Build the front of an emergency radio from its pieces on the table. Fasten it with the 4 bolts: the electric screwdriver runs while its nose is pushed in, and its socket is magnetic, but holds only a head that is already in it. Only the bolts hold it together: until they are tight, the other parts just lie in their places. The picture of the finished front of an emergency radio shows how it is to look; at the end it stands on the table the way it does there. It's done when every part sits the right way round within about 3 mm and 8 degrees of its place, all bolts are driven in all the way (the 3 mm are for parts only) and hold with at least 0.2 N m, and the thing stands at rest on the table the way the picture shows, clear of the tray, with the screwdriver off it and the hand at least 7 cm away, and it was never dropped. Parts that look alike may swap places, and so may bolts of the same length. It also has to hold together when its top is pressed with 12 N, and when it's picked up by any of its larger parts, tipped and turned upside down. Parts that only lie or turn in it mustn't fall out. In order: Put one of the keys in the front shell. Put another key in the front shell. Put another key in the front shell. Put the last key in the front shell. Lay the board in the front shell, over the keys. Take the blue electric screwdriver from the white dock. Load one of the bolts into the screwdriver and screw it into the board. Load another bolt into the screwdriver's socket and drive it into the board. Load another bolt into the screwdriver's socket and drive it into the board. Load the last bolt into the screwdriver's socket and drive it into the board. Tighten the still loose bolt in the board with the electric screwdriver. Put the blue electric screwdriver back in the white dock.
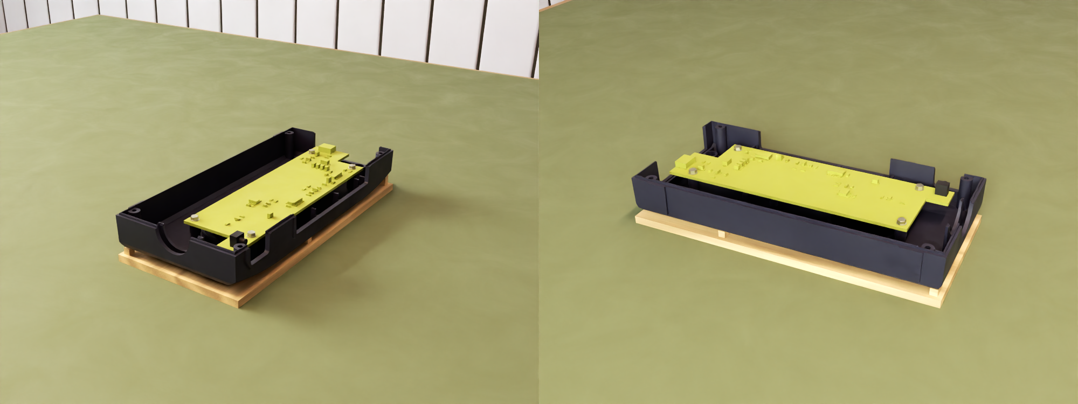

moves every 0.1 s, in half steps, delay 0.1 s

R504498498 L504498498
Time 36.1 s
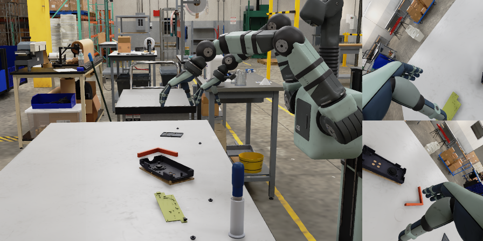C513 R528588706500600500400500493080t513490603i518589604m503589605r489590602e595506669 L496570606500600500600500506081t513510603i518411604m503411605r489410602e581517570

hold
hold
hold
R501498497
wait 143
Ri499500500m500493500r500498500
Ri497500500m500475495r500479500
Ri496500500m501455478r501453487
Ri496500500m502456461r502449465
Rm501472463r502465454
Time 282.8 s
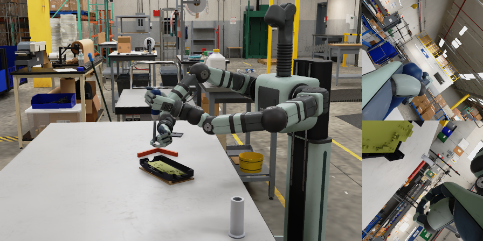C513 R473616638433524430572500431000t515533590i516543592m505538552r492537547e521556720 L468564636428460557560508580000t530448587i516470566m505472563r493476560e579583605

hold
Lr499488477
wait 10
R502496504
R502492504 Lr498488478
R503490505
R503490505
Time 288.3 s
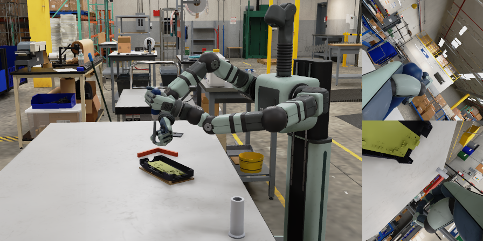C513 R473614639428535439570533436000t515533591i516543591m505538552r492537547e531544714 L468563636428460557560508580000t530448587i516470566m505472563r493477560e579583605

R501500502478498506500
R501498502485500492500
R502496504496502482500 Lr499488478
R504494503500502487500
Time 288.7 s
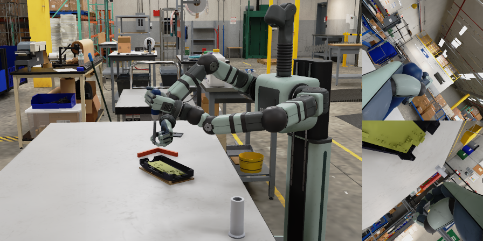C513 R473614639428526436569530434000t515533591i516543591m505538552r492537547e529546714 L467564636428460557560508580000t530448587i516470566m505472563r493477560e579583605

hold
Rt500510493
R503498501
hold
R503498501500498500500
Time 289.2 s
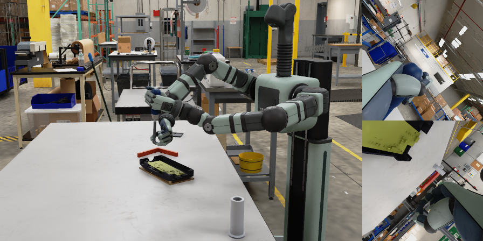C513 R473614639429530437570525433000t515533591i516543591m505538552r492537547e528546715 L468563636428460557560508580000t530448587i516470566m505472563r493477560e580583605

R503498501501490497500
R502498504504480494500
R502498504504474494500 Lr498488478
R500498504504474494500
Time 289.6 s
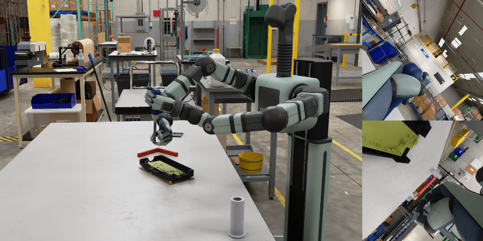C513 R474614638436533430577524441000t515533591i516543591m505538552r492537547e526548717 L468563636428460557560508580000t530448587i516470566m505472563r493477560e580583605

R502498504501494497500
R504498500497520504500
R508498498495532509500
R508496498496534511500 Lr499487478
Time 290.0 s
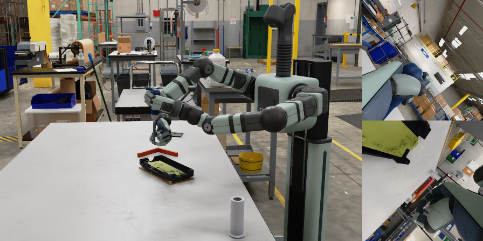C513 R473614638435533432576524439000t515533591i516543591m505538552r492537547e525550717 L467564636428461557560508580000t530448587i516470566m505472563r492477560e580583605

R503498501496524506500
hold
hold
R502498504 Lr500487478
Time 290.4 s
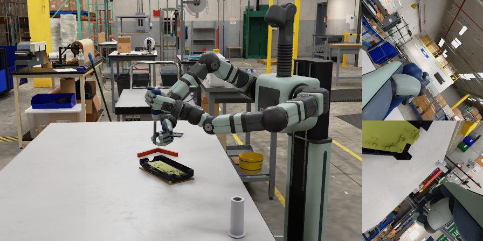C513 R473614638425529441566525429000t515533591i516543591m505538552r492537547e530545714 L468564636428460557560508580000t530448587i516470566m505472563r492477560e580583605

hold
R505498502501502502500
R503498501499508503500
R503498501497514504500e504494500
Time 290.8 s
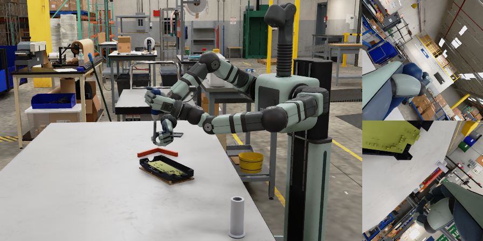C513 R474614639424529442565526428000t515533591i516543591m505538552r492537547e531544714 L468564636428460557560508580000t530448587i516470566m505472563r493477560e580583605

R503498501497520504500e503490505
R503498501498520505500
R504498503497514504500
hold
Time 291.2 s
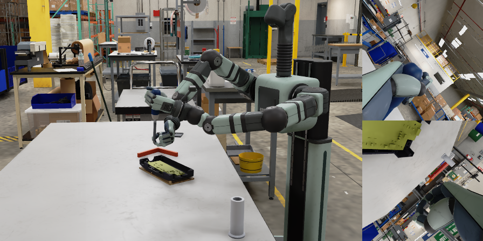C513 R473614639416525452554526420000t515533591i516543591m505538552r492537547e533542714 L468564636428460557560508580000t530448587i516470566m505472563r493477560e580583605

Lr499487478
hold
R503498501
hold
hold
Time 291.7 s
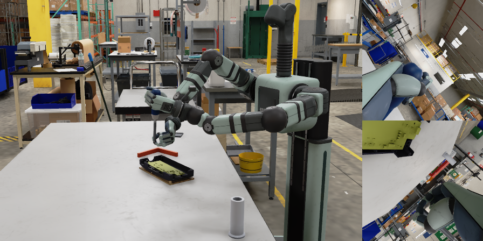C513 R473614639416525453553526419000t515533591i516543591m505538552r492537547e533541713 L468564636428460557560508580000t530448587i516470566m505472563r493477560e579583605

R502500504
hold
hold
hold
